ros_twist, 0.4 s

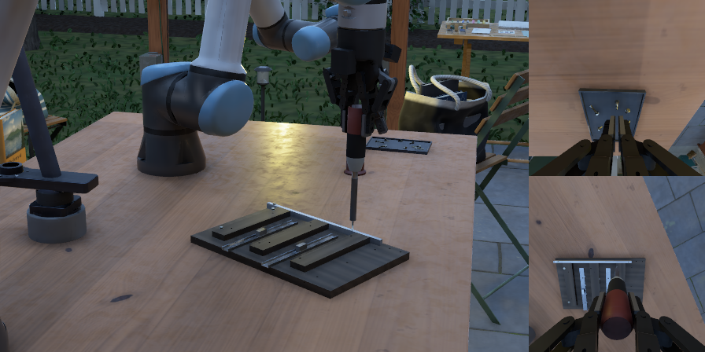R 512 68 984, 0 0 -100, 87 -50 0, 31. L 482 717 813, 37 -1 -93, 2 100 0, 4. Camera 687 -1263 1324, -23 92 -31, 97 24 0

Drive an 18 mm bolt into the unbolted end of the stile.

right_twist: {linear: {x: 0.000, y: -0.005, z: -0.002}, angular: {x: 0.00, y: 0.00, z: 0.00}}
right_gripper: {position: 0.010}
left_twist: {linear: {x: 0.001, y: 0.000, z: -0.012}, angular: {x: 0.00, y: 0.00, z: 0.03}}
left_gripper: {position: 0.006}
